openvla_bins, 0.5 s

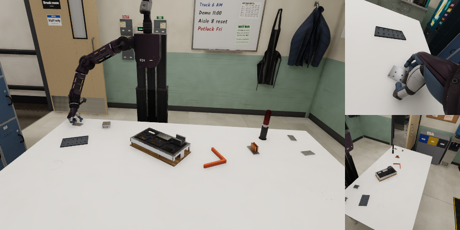R -658 62 1457, 35 89 28, -28 38 -88, 29, tips 13 10 91, 13 68 91, 6 37 62, -9 33 56, -18 33 50. Base. Camera 671, 2 -91 -41

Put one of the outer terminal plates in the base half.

127 133 129 128 128 128 93 128 128 128 128 128 128 128 128 128 128 128 128 128 128 128 128 128 128
